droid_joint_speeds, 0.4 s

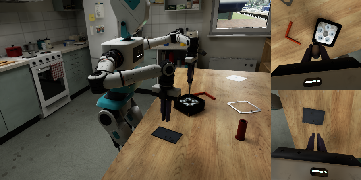R joints 78 73 -71 106 -92 98 -43, 421 -390 160, 0 0 -100, 97 -25 0, 12. L joints 102 28 -96 92 100 -89 48, 484 112 192, 1 -1 -100, -26 -97 1, 29. Torso joints 330. Base. Camera 588 -1168 650, -35 85 -39, 93 36 -5

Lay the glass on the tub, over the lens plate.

[-0.01, 0.00, -0.01, 0.00, -0.01, -0.01, 0.00, 0.91, 0.15, -0.03, 0.06, -0.09, 0.13, -0.14, -0.04, 1.00, 0.005, 0.000, 0.000, 0.000]
